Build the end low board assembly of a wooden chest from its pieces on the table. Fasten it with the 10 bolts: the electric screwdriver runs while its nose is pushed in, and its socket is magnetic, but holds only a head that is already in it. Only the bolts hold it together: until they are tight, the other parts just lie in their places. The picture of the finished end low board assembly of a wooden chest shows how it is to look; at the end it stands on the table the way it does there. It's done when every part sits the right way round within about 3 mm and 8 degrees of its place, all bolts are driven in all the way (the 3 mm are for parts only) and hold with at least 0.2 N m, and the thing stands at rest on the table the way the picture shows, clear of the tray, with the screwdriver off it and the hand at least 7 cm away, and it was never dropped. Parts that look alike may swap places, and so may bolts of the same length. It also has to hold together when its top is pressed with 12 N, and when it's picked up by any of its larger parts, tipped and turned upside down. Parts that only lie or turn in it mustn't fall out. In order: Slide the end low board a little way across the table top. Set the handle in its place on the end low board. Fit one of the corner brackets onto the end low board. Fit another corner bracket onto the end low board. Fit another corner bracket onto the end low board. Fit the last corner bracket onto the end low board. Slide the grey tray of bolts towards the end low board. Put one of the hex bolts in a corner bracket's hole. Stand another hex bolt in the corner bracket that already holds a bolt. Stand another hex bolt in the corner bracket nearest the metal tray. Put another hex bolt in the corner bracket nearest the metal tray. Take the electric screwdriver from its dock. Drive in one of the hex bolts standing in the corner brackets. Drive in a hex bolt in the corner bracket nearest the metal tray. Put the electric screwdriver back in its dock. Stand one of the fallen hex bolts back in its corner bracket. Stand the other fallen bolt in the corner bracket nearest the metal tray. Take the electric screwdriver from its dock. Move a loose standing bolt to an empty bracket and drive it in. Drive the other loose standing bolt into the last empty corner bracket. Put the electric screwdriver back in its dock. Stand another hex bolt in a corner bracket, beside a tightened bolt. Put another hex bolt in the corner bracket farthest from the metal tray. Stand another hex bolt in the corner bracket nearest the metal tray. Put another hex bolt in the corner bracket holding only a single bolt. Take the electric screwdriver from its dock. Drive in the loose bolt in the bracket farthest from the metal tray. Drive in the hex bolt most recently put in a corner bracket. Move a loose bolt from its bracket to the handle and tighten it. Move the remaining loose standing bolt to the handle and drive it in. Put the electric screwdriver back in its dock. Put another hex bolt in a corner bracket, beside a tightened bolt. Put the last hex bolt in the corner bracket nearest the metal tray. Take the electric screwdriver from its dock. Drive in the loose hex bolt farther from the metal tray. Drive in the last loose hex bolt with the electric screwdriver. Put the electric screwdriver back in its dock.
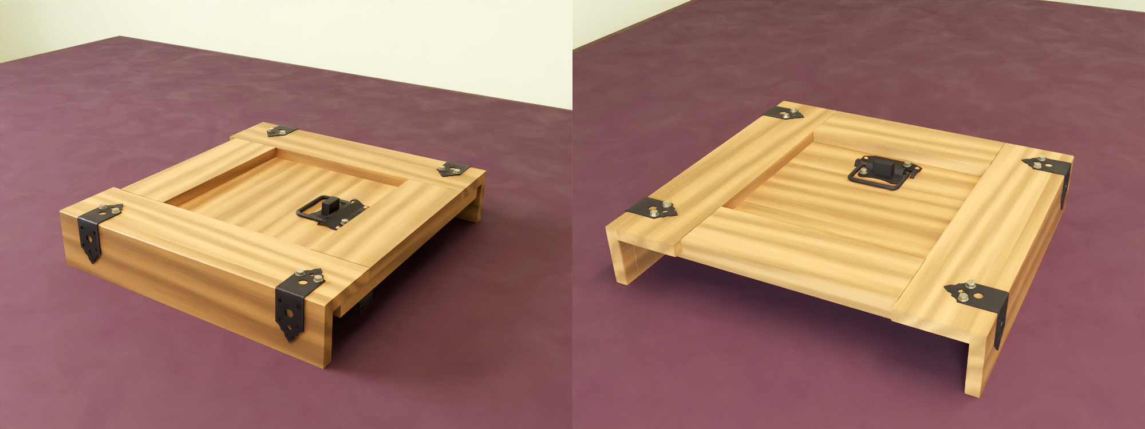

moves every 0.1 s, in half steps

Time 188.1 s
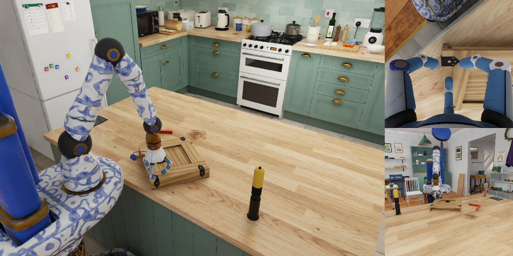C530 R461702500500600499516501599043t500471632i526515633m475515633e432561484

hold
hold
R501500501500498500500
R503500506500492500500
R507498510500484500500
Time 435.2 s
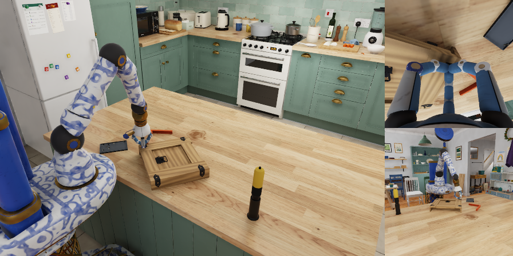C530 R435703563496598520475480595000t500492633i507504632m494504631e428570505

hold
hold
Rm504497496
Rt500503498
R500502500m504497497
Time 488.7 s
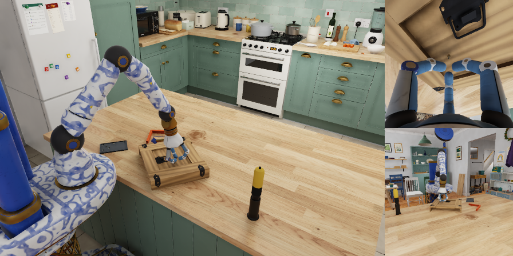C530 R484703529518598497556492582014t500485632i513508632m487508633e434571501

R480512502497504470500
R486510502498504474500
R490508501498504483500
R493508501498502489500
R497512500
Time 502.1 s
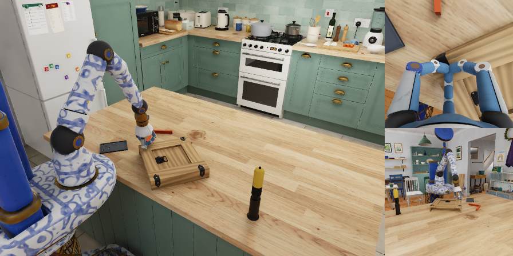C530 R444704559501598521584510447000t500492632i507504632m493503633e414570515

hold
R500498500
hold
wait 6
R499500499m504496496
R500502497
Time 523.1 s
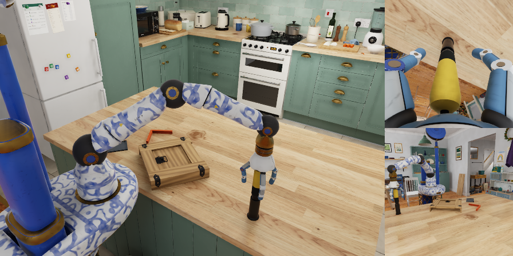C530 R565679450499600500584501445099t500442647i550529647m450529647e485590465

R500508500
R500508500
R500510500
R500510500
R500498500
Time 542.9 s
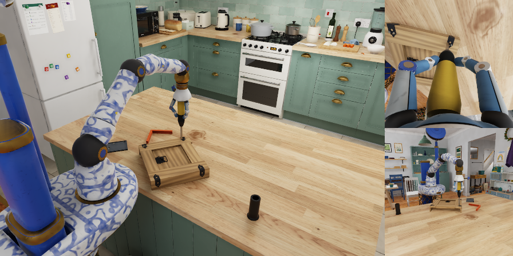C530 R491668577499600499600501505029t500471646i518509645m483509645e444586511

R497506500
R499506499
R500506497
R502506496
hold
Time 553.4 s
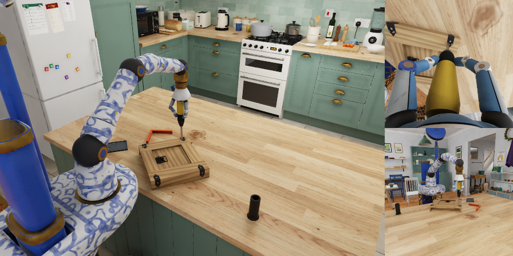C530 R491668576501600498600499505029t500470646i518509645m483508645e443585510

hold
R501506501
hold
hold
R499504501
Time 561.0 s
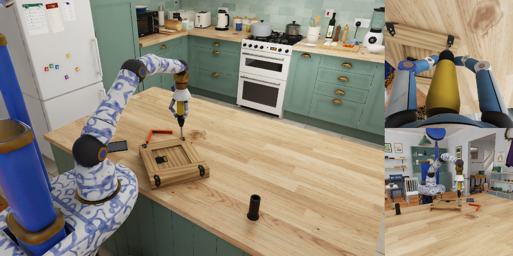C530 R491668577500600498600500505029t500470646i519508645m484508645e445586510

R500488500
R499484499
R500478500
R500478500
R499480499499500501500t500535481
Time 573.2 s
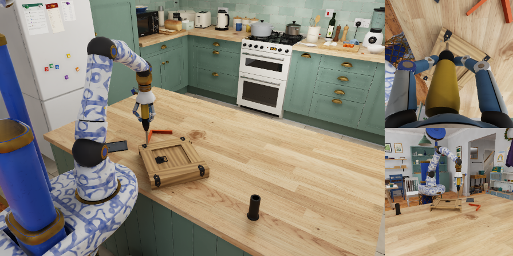C530 R448664560497600498594504535030t500470646i518508645m483507645e424561490

R515504522494500514500
R516504520492500515500i475477479
R515504519492500515500
R513504518494500514500
R514504515494500511500
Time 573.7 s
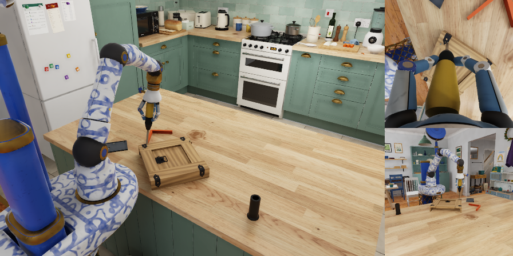C530 R451666565485599491592517534030t500470646i518508645m483507645e431568498

R511504512494500511500
R508506509
R501506504
R497504500
hold
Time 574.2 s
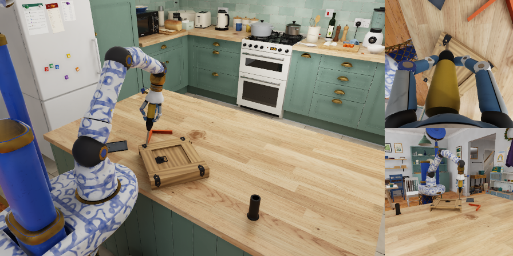C530 R452668567480597489591522534030t500470646i518508645m483507645e434572502

hold
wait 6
R500496497
hold
R500496497
hold
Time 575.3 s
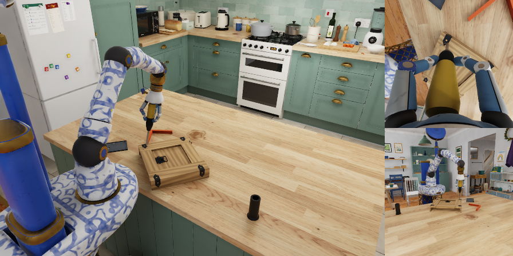C530 R452668566481597489591522534030t500470646i518508645m483507645e434572502

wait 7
R500498500
hold
R499500499
hold
R499500499
R500500500
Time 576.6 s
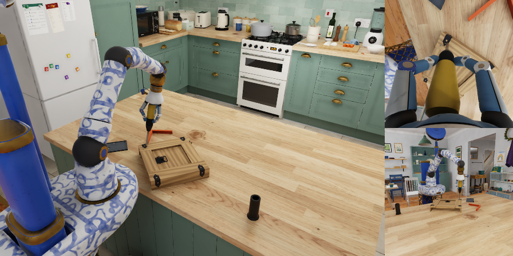C530 R452669566481597489591522534030t500470646i518508645m483507645e434572502

R500500500
R500496500
Ri476477480
hold
hold
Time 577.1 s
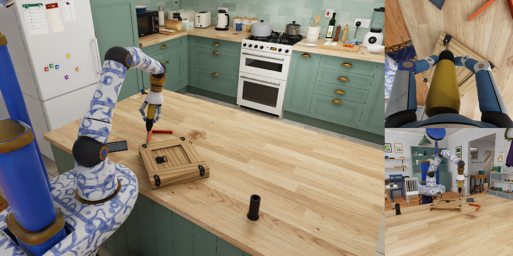C530 R452669566481597489591522534030t500470646i518508645m483507645e434572502

hold
hold
hold
R500498500501492501500
R500498503504476504500
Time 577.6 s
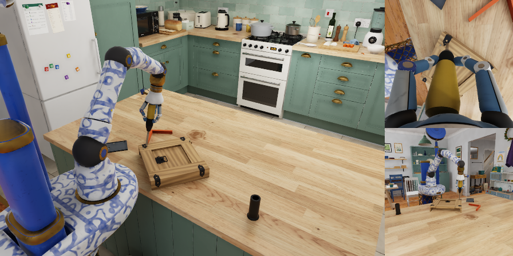C530 R452669566480597488590523538030t500470646i518508645m483507645e434572502

R497498503507466505500
R497498500507462505500
R497498500507462505500
R497500500507464505500
R499500499508464503500
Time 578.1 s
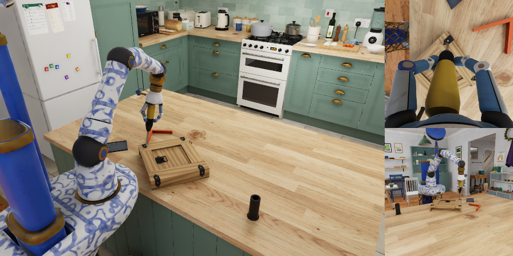C530 R450669568481597488573522565030t500470646i518508645m483507645e436572502

R500498497508462503500
R500498500507462505500
R500498500507464505500
R501498501507464505500
R500496503507462505500
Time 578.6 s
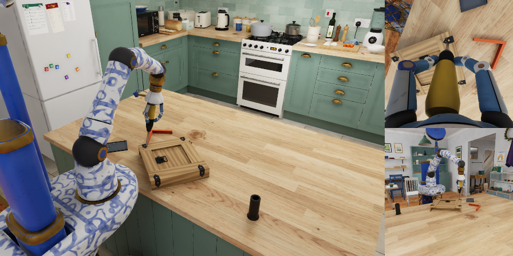C530 R449669569482598488542518589030t500470646i518508645m483507645e438572501

R498498504507462505500
R497498503507462505500
R496498501507464505500
R496498501507464505500
R496498498507462505500
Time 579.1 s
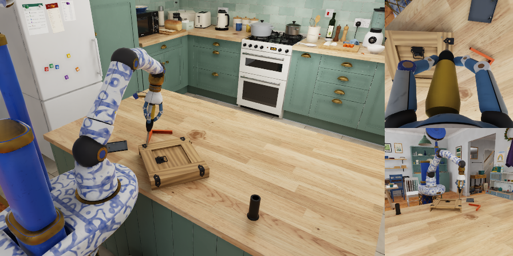C530 R447669570482598488511514598030t500470646i518508645m483507645e440573501

R497498497507462505500
R497496497506472503500
R500496500504488502500
hold
R501496499500500500500
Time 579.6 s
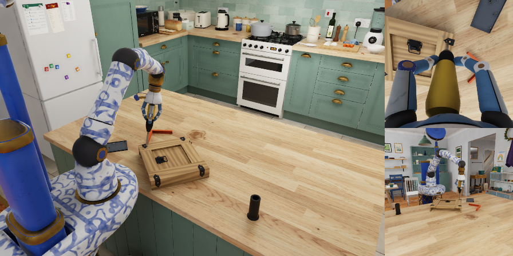C530 R446669569482598489491510599030t500470646i518508645m483507645e441573500

hold
hold
R499498499i475477479
hold
R496498498500500497500
R494498497502500496500
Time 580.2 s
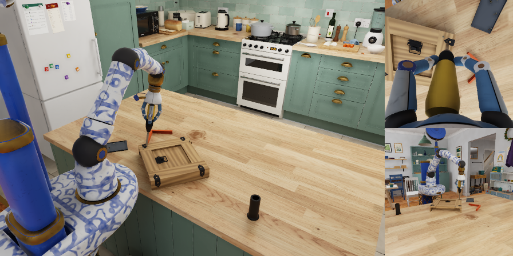C530 R446669569482598489491510599030t500470646i518508645m483507645e441572500

R494498497
R497498497503500497500
R496498498
R494496497502500496500
R494498497
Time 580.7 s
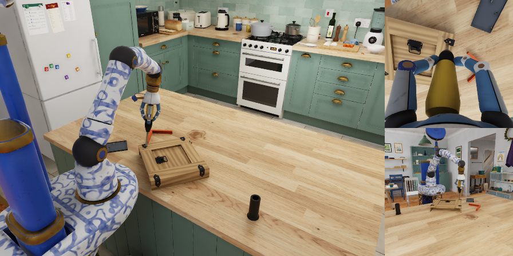C530 R445668568485598490491508599030t500470646i518508645m483507645e439570498

R496498496
R497496497503500497500
R496496498
R494498497500500497500
R497498497500500497500
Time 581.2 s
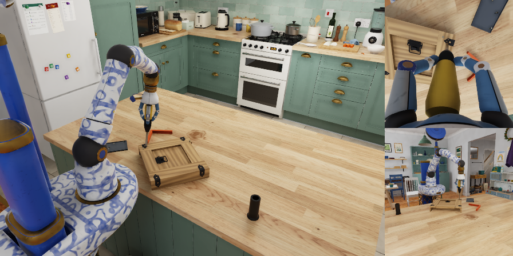C530 R444668568488599492491507599030t500470646i518508645m483507645e437569497

R497498497502500496500
R494498497
R494498497501500499500
R497496497501500499500
R497496497500500497500
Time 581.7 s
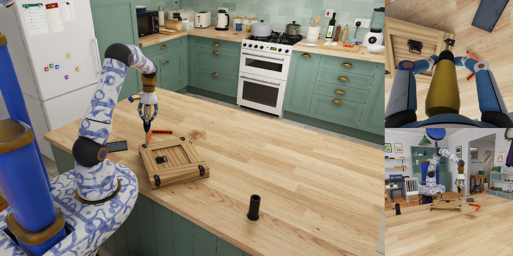C530 R443668567490599493491506599030t500470646i518508645m483507645e436567496

R494498497502500496500
R494498497
R496498496500500497500
R497498497500500497500
R496496498501500499500
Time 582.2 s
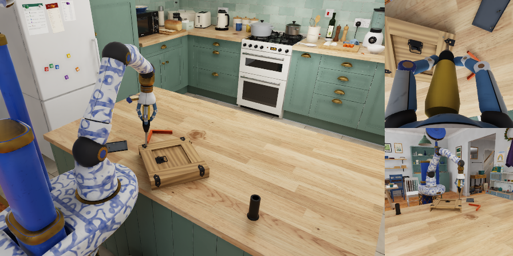C530 R442668567493600494492505600030t500470646i518508645m483507645e434566495

R494496497501500499500
R496498496500500497500
R496498496502500496500
R494498497
R494498497501500499500
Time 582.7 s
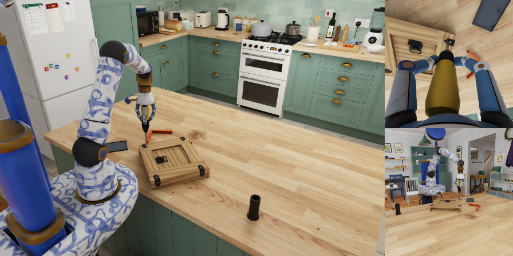C530 R441668566495600496492504600030t500470646i518508645m483507645e433565493

R496498498500500497500
R497498497500500497500
R497498497501500499500
R496498496501500499500
R494498497500500497500
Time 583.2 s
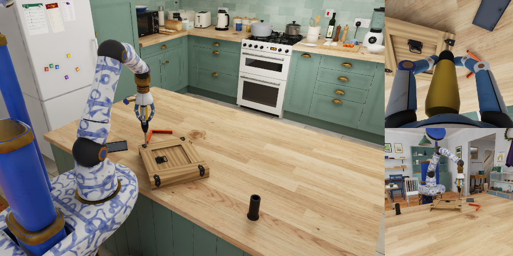C530 R440668566498600497492502600030t500470646i518508645m483507645e432564492

R494496497500500497500
R494498497500500497500
R494498497503500497500
hold
R497496497500500497500
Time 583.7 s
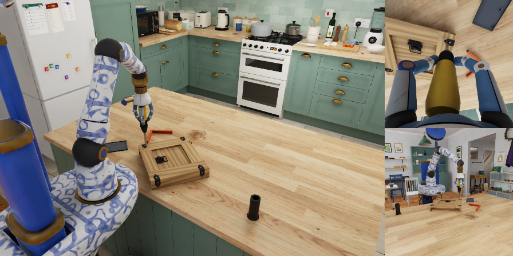C530 R439667565500600499492501600030t500470646i518508645m483507645e430563491

hold
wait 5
R500498500
hold
R499500501
R500500500
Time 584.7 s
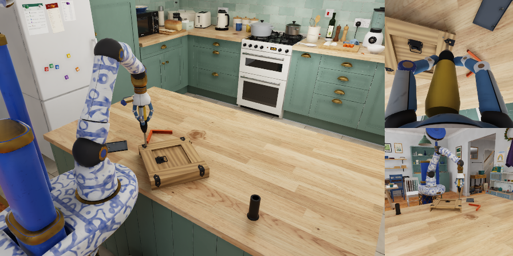C530 R439667565501600499492501600030t500470646i518508645m483507645e430563491

hold
R500498497
R501498499
hold
R503498500
R501498501
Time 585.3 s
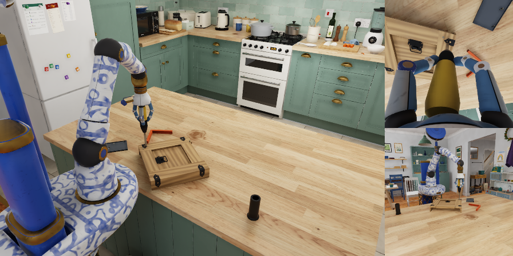C530 R439667565501600499492501600030t500470646i518508645m483507645e430563491

hold
R499498501
R497498500500500500500
hold
R497498497
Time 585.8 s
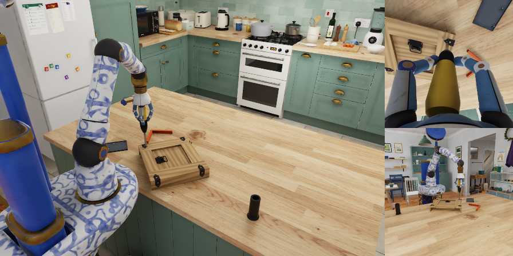C530 R439667565501600499492502600030t500470646i518508645m483507645e430563491

R499498496
R502498496
hold
R503498500
R503498503
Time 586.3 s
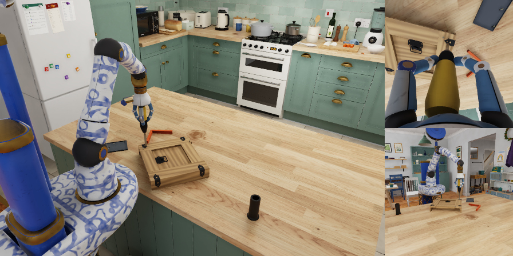C530 R439667565501600499492501600030t500470646i518508645m483507645e430562491

R503498503
R500498503m525477479
hold
R499498499
hold
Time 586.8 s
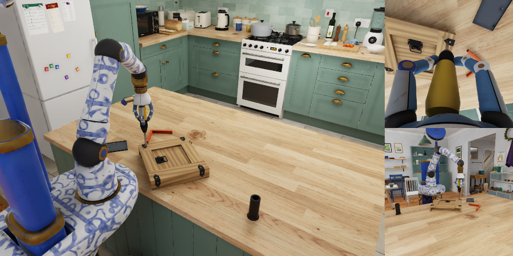C530 R439667565501600498492502600030t500470646i518508645m483507645e430563491

hold
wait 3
R499498499
R499500499
R499502499
R499504499
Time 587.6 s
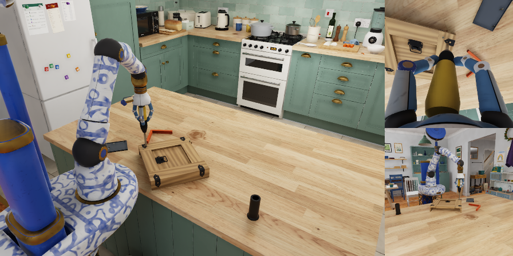C530 R439668565501600499492501600030t500470646i518508645m483507645e430563491

hold
Ri475478480
R500504500
R497504500
hold
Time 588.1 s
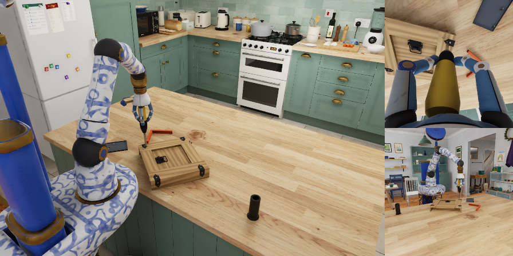C530 R439668565501600499492501600030t500470646i518508645m483507645e429563491

R499504499
R501504499
hold
hold
R501504501
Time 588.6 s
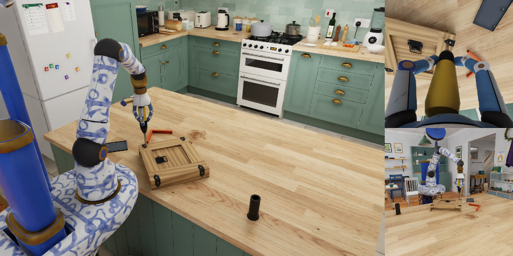C530 R439668565501600499492501600030t500470646i518508645m483507645e429563491

hold
hold
R499504501
hold
R497504500
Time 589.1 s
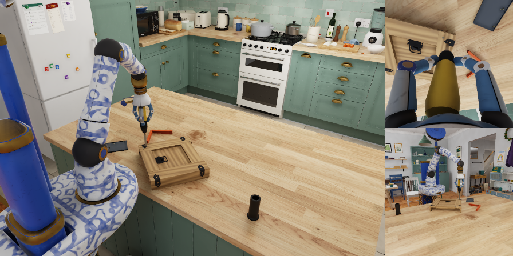C530 R439668565501600499492501600030t500470646i518508645m483507645e430563492

R499504499
hold
R500504500
R500504500
hold
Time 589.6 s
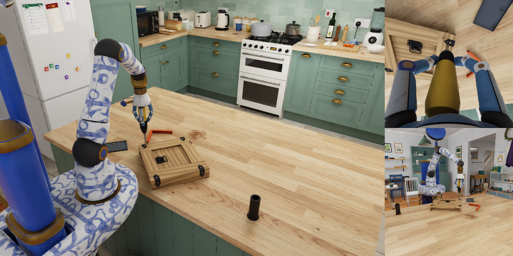C530 R439669565502600499492501600030t500470646i518508645m483507645e430563492

R500504500
hold
R500504500
hold
R500504500
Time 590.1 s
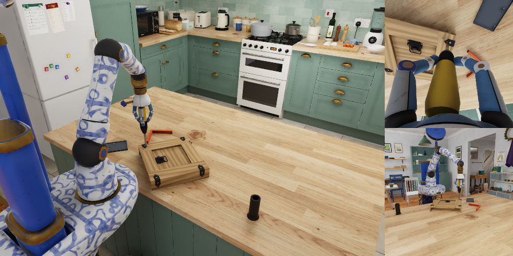C530 R439669565501600499492501600030t500470646i518508645m483507645e430563492

hold
R500504500
hold
R497506500i468483479m519473480
Rt500536480i465485478m515471481
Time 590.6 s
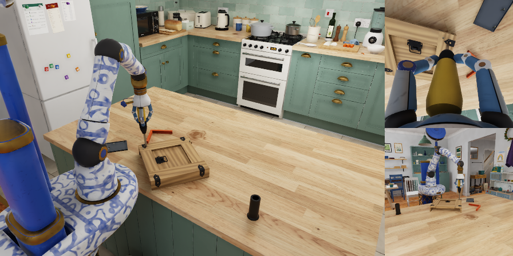C530 R439669565501600499491501600030t500470646i522506646m488509645e430563492

hold
Rm519473480
hold
Ri471480479
hold
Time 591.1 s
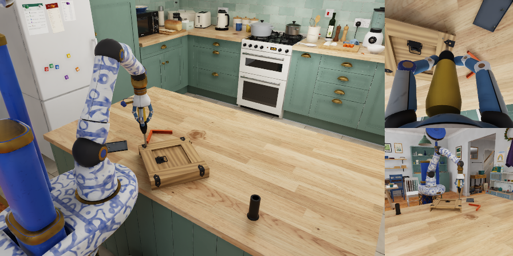C530 R438669565501600499492501600029t500470646i519508646m484508645e430563492

hold
hold
hold
hold
hold
Ri471481479
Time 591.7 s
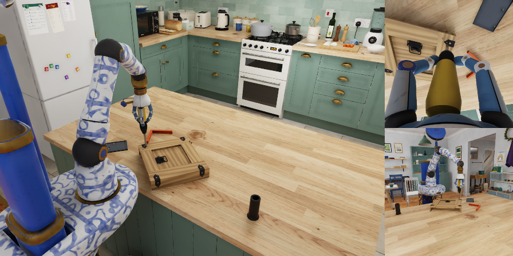C530 R438669565501600499492501600029t500470646i519508646m484508645e430563492

hold
hold
hold
hold
hold
